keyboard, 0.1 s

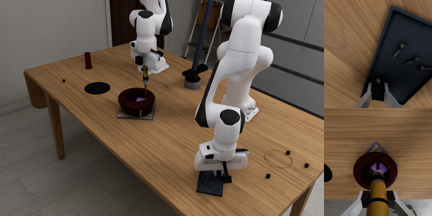R -65 639 1375, 0 100 0, 66 0 -75, 30. L 247 843 868, -1 100 5, -100 0 -10, 2. Camera 859, 1 53 85, 100 -3 0

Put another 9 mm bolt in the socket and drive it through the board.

R> x30 L> a1 r9 w3 q1 x1
